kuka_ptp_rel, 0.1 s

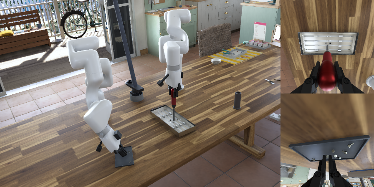R joints -24 14 6 138 59 31 57, 498 -410 38, 30 39 -87, -80 60 0, 6. L joints 28 2 13 118 1 59 -53, 419 12 210, 0 -3 -100, -100 6 -1, 35. Camera 1476 -857 920, -76 46 -46, 55 83 -8

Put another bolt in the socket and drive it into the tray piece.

R: PTP_REL {A1 -0.10, A2 0.39, A3 0.02, A4 -0.21, A5 0.13, A6 0.03, A7 -0.53}
R: GRIP(5.3)
L: PTP_REL {A1 0.11, A2 0.07, A3 0.08, A4 -0.07, A5 -0.02, A6 0.01, A7 0.19}
L: GRIP(0.0)
